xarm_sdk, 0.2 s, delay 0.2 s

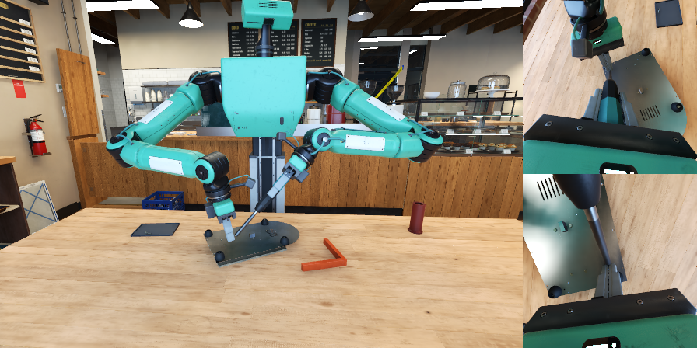R 502 -68 84, -7 18 -98, 91 41 1, 0. L 447 50 198, 30 -64 -71, -94 -6 -34, 28. Base. Camera 1146 82 431, -97 -9 -24, -9 100 -1
right.set_servo_cartesian([501.8, -68.2, 84.0, 179.6, -11.1, 114.6])
right.set_gripper_position(0)
left.set_servo_cartesian([446.9, 49.6, 197.6, -154.6, -38.0, -102.7])
left.set_gripper_position(213)
base.move(0.0, 0.0, 0.0)

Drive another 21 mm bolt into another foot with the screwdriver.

right.set_servo_cartesian([501.7, -67.9, 84.4, 179.5, -11.1, 114.6])
right.set_gripper_position(1)
left.set_servo_cartesian([447.6, 48.7, 197.1, -163.1, -41.7, -90.2])
left.set_gripper_position(0)
